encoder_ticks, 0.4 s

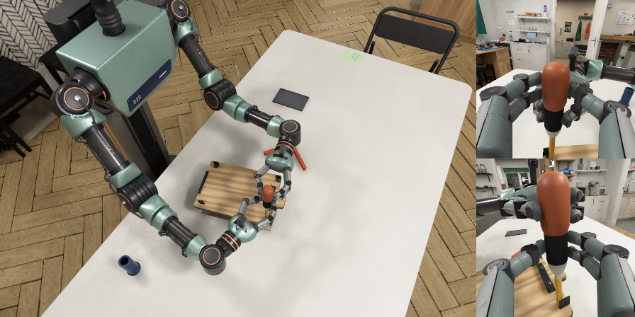R joints 39 14 52 100 -87 1, 648 -138 208, 19 98 -2, 98 -19 1, 22, tips 0 -19 145, 12 20 146, -12 20 146. L joints 41 -15 56 76 -73 8, 649 -128 254, 16 -99 0, -99 -16 0, 27, tips 0 22 145, 12 -22 146, -12 -22 146. Torso joints 671. Base. Camera 829 -524 1088, -32 46 -83, 86 51 -5
2491,2206,2634,3181,1053,2056,22,0,-19,145,12,20,146,-12,20,146,2514,1880,2681,2917,1222,2135,27,0,22,145,12,-22,146,-12,-22,146,671,0,0,2048

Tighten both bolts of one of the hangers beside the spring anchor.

2497,2204,2608,3180,1049,2037,8,0,13,128,12,-7,134,-12,-6,135,2516,1883,2658,2926,1225,2114,12,0,-11,128,12,5,134,-12,4,135,671,0,0,2048
